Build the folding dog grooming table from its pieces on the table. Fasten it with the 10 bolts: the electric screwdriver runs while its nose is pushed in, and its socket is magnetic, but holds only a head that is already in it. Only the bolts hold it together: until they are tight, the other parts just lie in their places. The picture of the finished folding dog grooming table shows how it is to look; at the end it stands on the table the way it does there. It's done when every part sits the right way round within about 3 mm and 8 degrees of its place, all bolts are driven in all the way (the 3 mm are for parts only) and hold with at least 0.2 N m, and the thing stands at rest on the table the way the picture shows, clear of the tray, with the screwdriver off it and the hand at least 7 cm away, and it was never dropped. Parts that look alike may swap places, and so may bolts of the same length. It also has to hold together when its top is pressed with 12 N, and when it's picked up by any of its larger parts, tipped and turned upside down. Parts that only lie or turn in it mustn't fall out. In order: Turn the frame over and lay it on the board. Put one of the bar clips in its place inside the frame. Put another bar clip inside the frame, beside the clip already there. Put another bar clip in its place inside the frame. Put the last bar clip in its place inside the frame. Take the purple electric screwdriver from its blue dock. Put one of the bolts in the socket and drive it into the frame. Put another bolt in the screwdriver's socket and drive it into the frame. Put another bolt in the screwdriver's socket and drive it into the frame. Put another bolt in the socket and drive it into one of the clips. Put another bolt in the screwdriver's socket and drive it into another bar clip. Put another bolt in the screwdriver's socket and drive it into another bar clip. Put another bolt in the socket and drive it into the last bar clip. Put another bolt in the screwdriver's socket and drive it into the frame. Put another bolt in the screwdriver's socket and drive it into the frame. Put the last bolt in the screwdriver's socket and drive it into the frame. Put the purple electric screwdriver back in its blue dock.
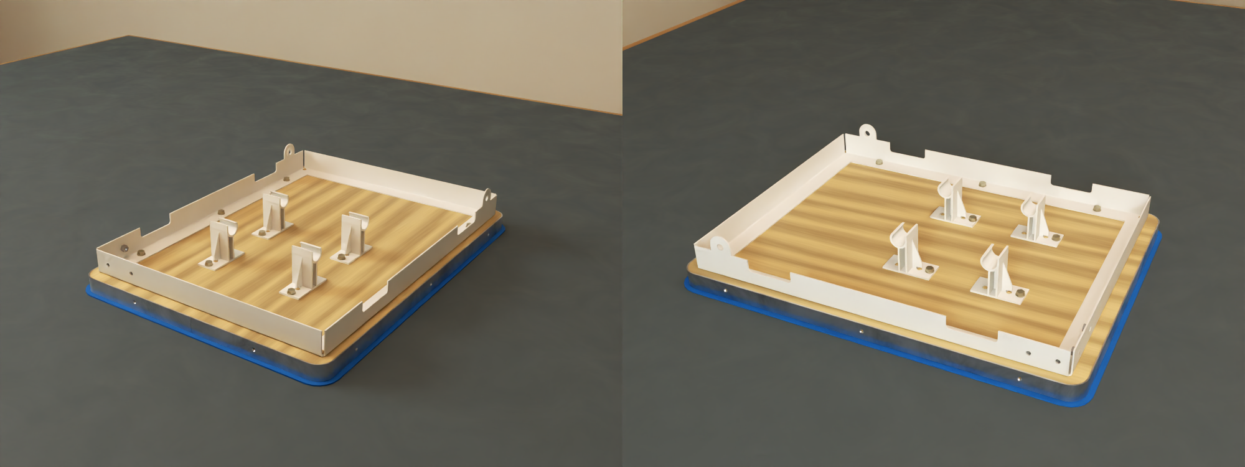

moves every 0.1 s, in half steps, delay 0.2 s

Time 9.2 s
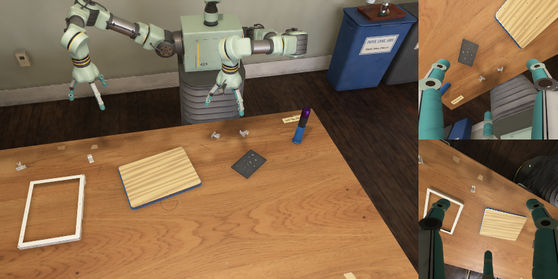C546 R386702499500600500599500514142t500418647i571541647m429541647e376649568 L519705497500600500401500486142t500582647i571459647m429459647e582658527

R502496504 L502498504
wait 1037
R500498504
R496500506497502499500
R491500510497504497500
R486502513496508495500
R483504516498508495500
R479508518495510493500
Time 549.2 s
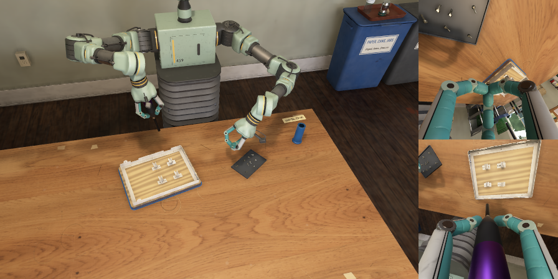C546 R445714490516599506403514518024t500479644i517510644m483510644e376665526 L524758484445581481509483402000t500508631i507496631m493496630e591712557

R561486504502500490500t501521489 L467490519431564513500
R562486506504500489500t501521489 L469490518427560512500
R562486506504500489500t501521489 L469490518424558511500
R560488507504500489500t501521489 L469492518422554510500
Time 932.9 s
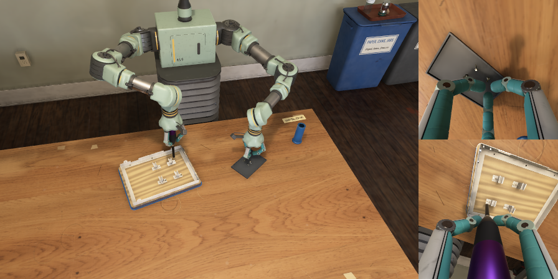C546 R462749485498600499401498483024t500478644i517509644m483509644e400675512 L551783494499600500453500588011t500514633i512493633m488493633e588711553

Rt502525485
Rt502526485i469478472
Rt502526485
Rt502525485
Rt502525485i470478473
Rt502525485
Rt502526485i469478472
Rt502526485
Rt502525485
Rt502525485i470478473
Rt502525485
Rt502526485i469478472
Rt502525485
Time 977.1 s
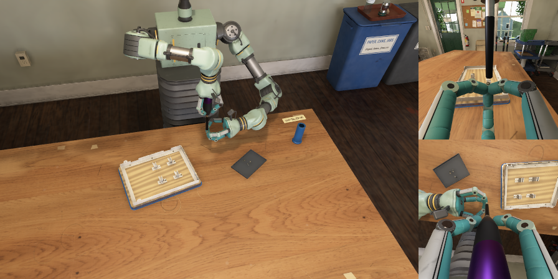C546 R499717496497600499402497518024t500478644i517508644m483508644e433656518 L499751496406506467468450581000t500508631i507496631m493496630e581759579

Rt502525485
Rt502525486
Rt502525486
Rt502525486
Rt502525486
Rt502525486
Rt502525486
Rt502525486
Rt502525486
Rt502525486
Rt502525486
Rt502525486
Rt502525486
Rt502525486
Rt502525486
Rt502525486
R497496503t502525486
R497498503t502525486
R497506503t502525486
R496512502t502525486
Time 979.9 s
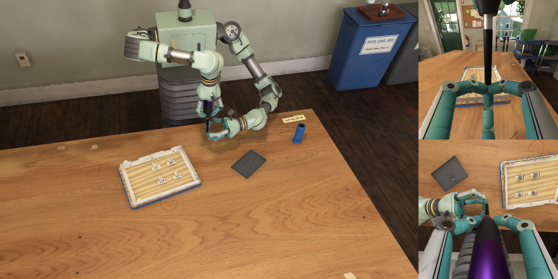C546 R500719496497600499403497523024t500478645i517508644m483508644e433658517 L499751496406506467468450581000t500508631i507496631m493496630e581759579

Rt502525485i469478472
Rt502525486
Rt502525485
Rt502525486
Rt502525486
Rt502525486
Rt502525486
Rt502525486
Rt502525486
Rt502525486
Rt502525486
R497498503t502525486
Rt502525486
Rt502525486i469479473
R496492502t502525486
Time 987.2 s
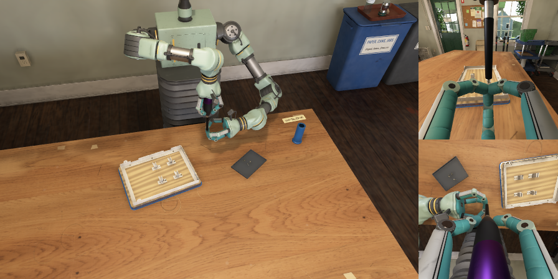C546 R499717496497600499403497523024t500478644i517508644m483508644e433656518 L499751496406506467468450581000t500507632i506497631m494497631e581759579

Rt502525486i469479473
Rt502525486
Rt502525485
Rt502525485i469478472
Rt502525485
Rt502525485
Rt502525486i469479473
Rt502525486
Rt502525485
Rt502525485i469478472
Rt502525485
Rt502525485
Rt502525486i469479473
Rt502525486
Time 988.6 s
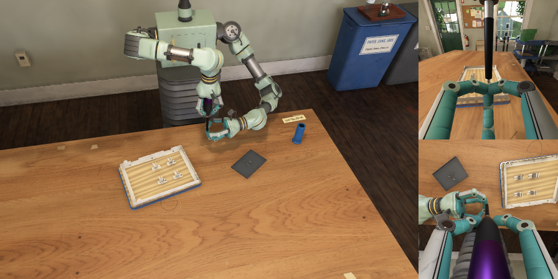C546 R499717496497600499403497523024t500478644i517508644m483508644e433656518 L499751496406506467468450581000t500507632i506497631m494497631e581759579

Rt502525485
Rt502525485i469478472
Rt502525485
Rt502525485
Rt502525486i469479473
Rt502525486
Rt502525485
Rt502525485i469478472
Rt502525485
Rt502525485
Rt502525486i469479473
Rt502525486
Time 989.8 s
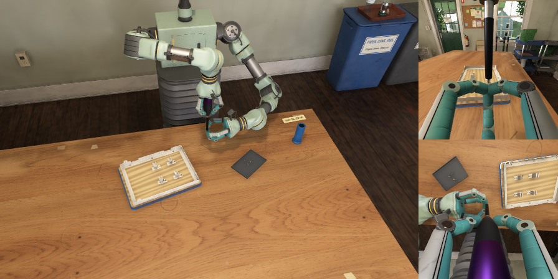C546 R499717496497600499403497523024t500478644i517508644m483508644e433656518 L499751496406506467468450581000t500507632i506497631m494497631e581759579

Rt502525485i469479472
Rt502525485
Rt502525485
Rt502525485
Rt502525485
Rt502525485
Rt502525485
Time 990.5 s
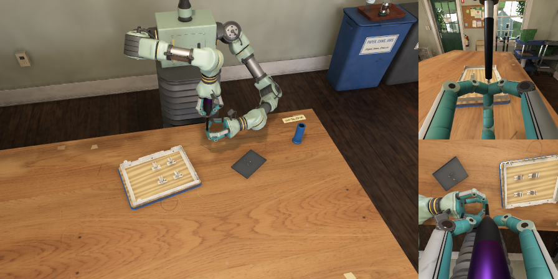C546 R499717496497600499403497523024t500478644i517508644m483508644e433656518 L499751496406506467468450581000t500507632i506497631m494497631e581759579

Rt502525485
Rt502525485
Rt502525485
Rt502525485
Rt502525485
Rt502525485
Rt502525485
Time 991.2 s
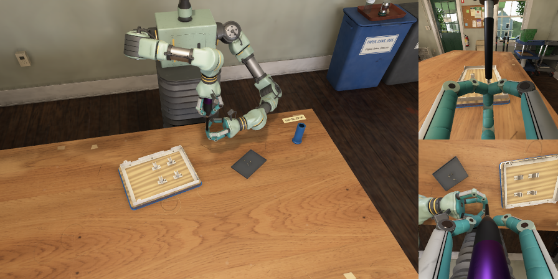C546 R499717496497600499403497523024t500478644i517508644m483508644e433656518 L499751496406506467468450581000t500507632i506497631m494497631e581759579

Rt502525485
Rt502525485
Rt502525485
Rt502525485
Rt502525485
Rt502525485
Rt502525485
Rt502525485
Rt502525485
Rt502525485
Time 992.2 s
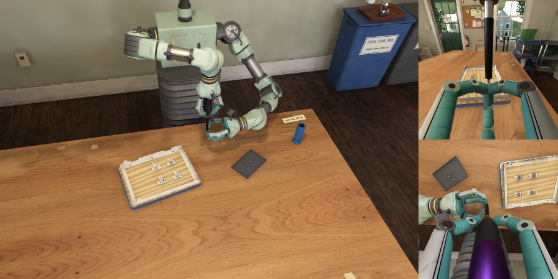C546 R499717496497600499403497523024t500478644i517508644m483508644e433656518 L499751496406506467468450581000t500507632i506497631m494497631e581759579

Rt502525485
Rt502525485
Rt502525485
Rt502525485
Rt502525485
Rt502525485
Rt502525485m523487484
Rt502525485
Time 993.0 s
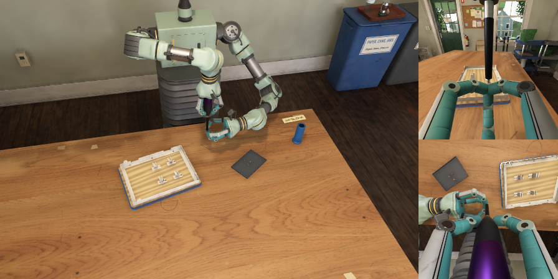C546 R499717496497600499403497523024t500478644i517508644m483508644e433656518 L499751496406506467468450581000t500507632i506497631m494497631e581759579

Rt502525485
Rt502525486
Rt502525486
Rt502525485
Rt502525485
Rt502525485
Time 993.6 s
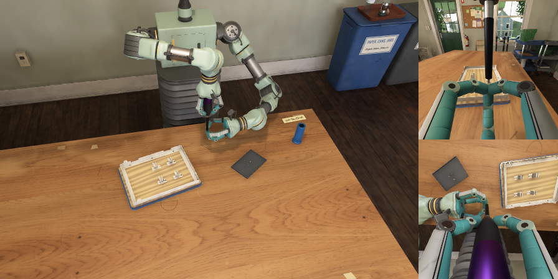C546 R499717496497600499403497523024t500478644i517508644m483508644e433656518 L499751496406506467468450581000t500507632i506497631m494497631e581759579

Rt502525485
Rt502525486
Rt502525486
Rt502525485
Rt502525485
Rt502525485
Rt502525486
R497492503t502525486 L502498504t500496498i495503497m505503497
R497486503t502525485 L507498506i494503496m506503496
R488484499t502525485 L520498511t500497498i495503497m505503497
R471486493500496500500t502525485 L536500517502500499500t500500499i499501498m501501499
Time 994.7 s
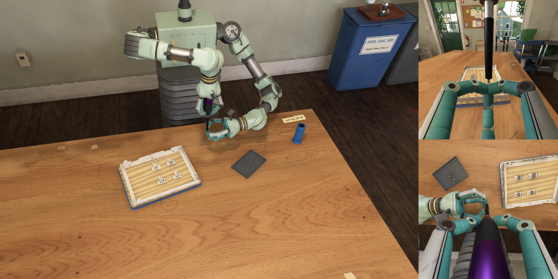C546 R499717496497600499403497523024t500478644i517508644m483508644e433656518 L499751496406506467468450581000t500507632i506497632m494497631e581759579

R444500483500494500500t502525485 L551504517518498496500t500505500i504497500m496498500
R418518477500490500500t502525485 L560510513545496493500t500506501i506496501m494497502
R398536471499488498500t502525485 L559514505570492491500m495497502
R390546468500486500500t502525486 L551514497585488489500m497498501
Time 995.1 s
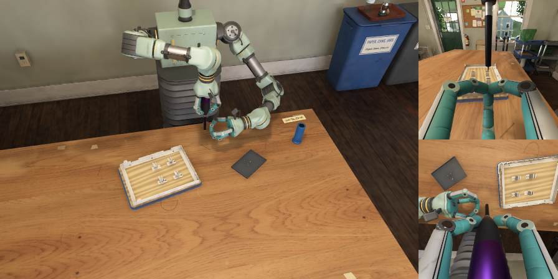C546 R496715495497600499402497521024t500478644i517508644m483508644e430655518 L504752498406507467468448579001t500509632i507496632m493496631e585757582

R389546466500486500500t502525485 L542514492588482487500t500501500
R389546466500486500500t502525486 L537512490589478485500
R387548467500486500500t502525486 L535512489589472483500
R385550467500486500500t502525486 L532512488587468484500
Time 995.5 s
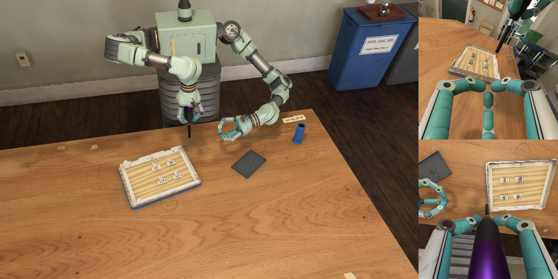C546 R478723489497600499401498514024t500478644i517508644m483508644e414659516 L514755498409527469461421547011t500513633i512493633m488493633e593746581

R388550468500486500500t502525485 L530512489584464483500
R396550467500486500500t502525485 L531512491583458481500
R414552472500488500500t502525485 L531510491581454480500
R436556478500492500500t502525486 L531512491578450479500
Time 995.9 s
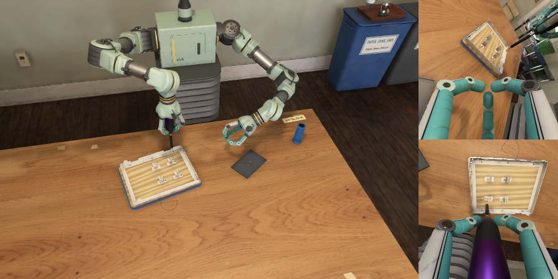C546 R459732482498600498400498505024t500478644i517508644m483508644e398665516 L520758496417550474450414494011t500513633i512493633m488493633e597735575

R460558489t502525486 L530512489574446479500
R481554495500498500500t502525485 L530512489570444476500
R494540501t502525485 L530512489567440473500
R501524502t502525485 L530514489564438472500
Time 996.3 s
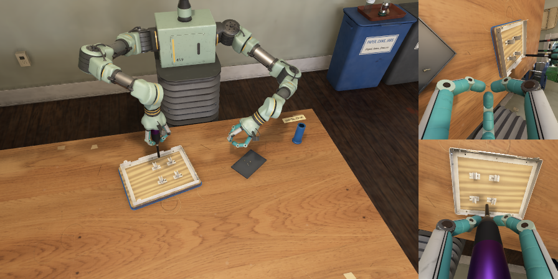C546 R446743477498600499400498500024t500478644i517508644m483508644e389672516 L526762494431570481451435442011t500513633i512493633m488493633e597725569

R502510504t502525485 L529516492559434470500
R502502504t502525485 L531516491556430469500
Rt502525485 L531520491551428467500
Rt502525485 L531522491546426466500
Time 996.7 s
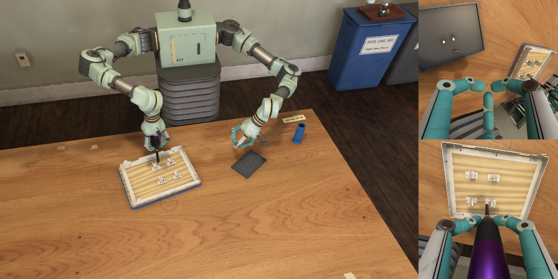C546 R445749477498600499400498499024t500478644i517508644m483508644e388675516 L532765492449585490472472408011t500513633i512493633m488493633e594718561

Rt502525485 L526534491539430465500
R501496502t502525485 L525548491534436468500
Rt502525485 L517558495524454474500
Rt502525485i469478472 L510558498513474485500
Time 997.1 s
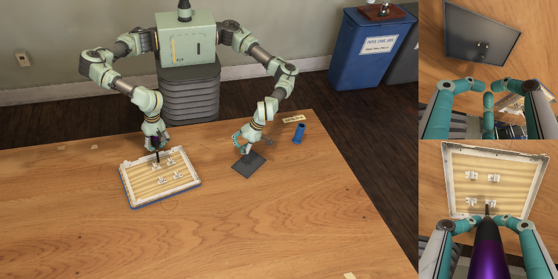C546 R446749477498600499400498499024t500478644i517508644m483508644e388676515 L538770490469595499512503401011t500513633i512493633m488493633e588713554

Rt502525485 L501546502
Rt502525486 L499530503
Rt502525486 L499516503
Rt502525486
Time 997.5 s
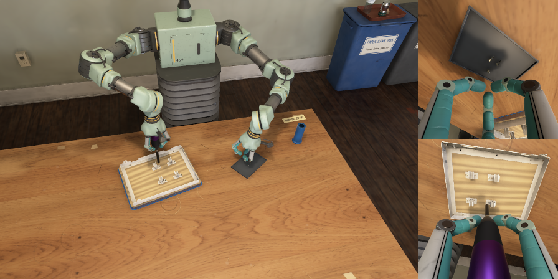C546 R446749477498600499400498499024t500478644i517508644m483508644e388676515 L541780489479598504533511406011t500513633i512493633m488493633e583715551

Rt502525486
R499496503t502525486
Rt502525486
Rt502525486 L499498503
